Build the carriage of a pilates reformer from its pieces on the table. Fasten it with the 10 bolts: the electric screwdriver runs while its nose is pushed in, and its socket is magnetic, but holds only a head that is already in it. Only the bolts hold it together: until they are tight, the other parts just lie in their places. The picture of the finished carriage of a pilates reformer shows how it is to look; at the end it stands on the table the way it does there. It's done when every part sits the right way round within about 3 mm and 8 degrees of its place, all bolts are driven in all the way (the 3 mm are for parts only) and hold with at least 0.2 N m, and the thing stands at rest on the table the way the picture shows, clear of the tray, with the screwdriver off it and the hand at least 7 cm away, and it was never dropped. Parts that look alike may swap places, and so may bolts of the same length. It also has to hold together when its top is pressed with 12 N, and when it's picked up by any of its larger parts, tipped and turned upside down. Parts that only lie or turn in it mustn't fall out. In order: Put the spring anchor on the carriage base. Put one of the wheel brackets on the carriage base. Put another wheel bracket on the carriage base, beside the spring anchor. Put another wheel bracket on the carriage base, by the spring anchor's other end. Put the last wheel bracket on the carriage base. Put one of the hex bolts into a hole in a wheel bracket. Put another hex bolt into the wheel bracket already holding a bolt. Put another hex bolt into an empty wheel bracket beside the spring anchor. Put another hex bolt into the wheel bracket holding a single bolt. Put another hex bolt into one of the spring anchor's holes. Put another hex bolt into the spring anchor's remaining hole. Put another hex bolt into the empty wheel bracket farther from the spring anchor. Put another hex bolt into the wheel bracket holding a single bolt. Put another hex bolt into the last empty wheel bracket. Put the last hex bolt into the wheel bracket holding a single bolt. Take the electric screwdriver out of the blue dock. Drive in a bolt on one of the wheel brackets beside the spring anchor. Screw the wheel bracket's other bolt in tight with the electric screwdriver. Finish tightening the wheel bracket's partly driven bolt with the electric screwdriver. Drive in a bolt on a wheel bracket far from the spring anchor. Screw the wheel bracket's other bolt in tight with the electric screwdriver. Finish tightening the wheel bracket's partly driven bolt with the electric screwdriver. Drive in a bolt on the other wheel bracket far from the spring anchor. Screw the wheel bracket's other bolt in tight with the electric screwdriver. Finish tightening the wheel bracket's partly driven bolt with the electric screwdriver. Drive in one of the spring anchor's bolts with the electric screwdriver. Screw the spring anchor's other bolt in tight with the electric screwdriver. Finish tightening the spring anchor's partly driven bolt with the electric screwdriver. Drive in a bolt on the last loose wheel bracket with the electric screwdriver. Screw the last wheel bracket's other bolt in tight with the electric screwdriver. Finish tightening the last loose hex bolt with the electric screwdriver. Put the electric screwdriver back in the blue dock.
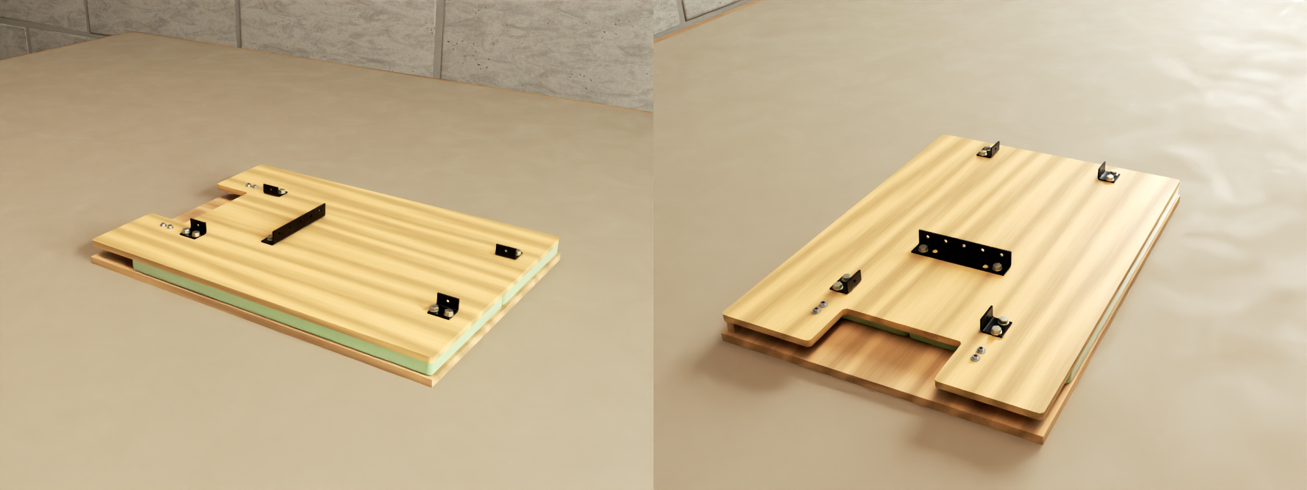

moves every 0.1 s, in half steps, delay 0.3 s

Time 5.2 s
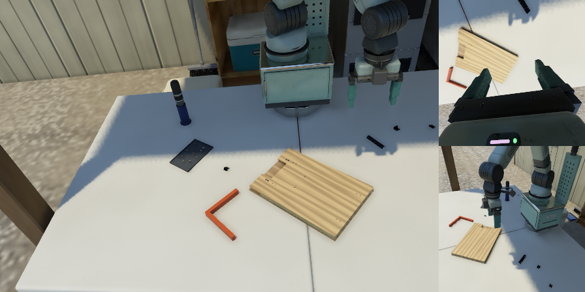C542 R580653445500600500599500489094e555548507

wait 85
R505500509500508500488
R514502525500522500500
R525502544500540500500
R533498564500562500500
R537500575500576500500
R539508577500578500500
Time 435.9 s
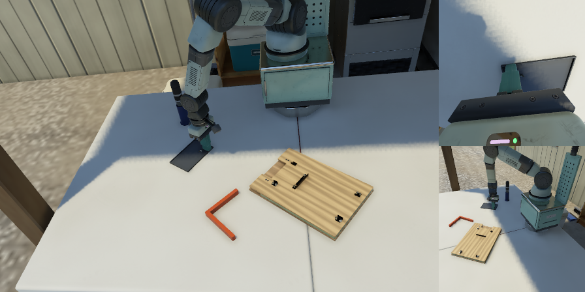C542 R453720494500600500441500419000e486587486

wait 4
R502494498
R505486497500500500528
R495478503
R482470513
R461474526
R441488541
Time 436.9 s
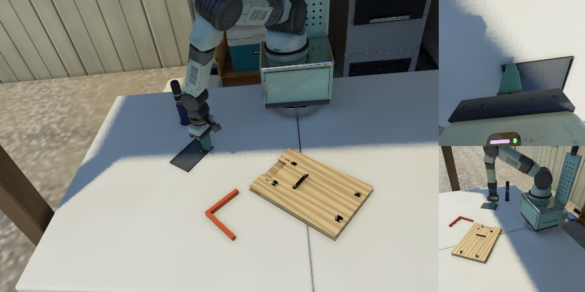C542 R454719494500600500441499419000e487586486

R441498541
R457500530
R475500516
R491500507
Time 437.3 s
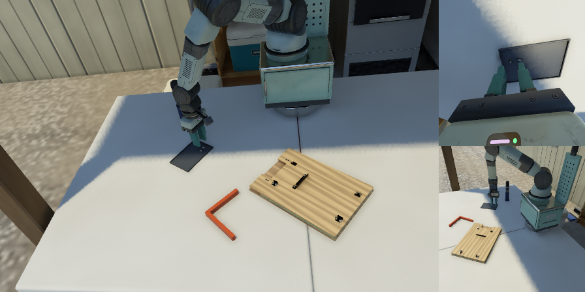C542 R444714501500600500441500419028e483585490

hold
R500500500
hold
hold
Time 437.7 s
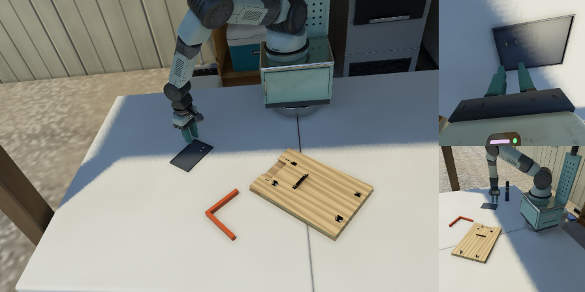C542 R439714504500600500441500419028e481586491

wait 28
R502500498500500500496
R518500489
R538500476
R552500464500500500496
R557502458
R546512467500500500496
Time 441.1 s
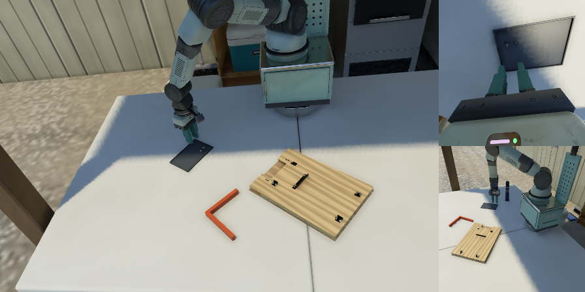C542 R441714503500600500441500419024e482586491

R527520480
R513514492500500498496
R502504498
R500500500500500500497
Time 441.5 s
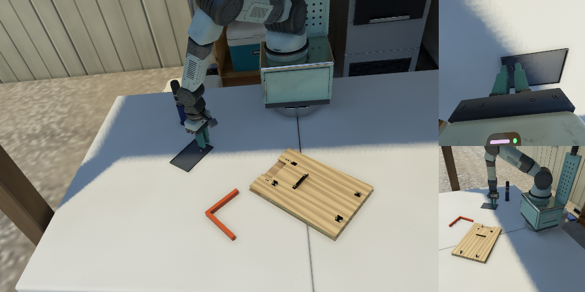C542 R452715495500600500441499419016e488584487

R500500500
R500500500500500500497
hold
hold
